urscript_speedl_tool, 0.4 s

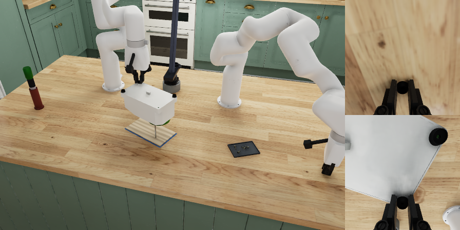R -149 590 1123, 0 100 0, -97 0 25, 16. L 587 787 768, 0 100 0, 42 0 91, 16. Camera 815, 0 58 82, 100 0 0

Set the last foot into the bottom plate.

speedl(in_tool([0.000, 0.000, 0.000, 0.00, 0.00, 0.00]), a=5) # right
rq_move(164) # right
speedl(in_tool([0.000, 0.000, 0.000, 0.00, 0.00, 0.00]), a=5) # left
rq_move(215) # left
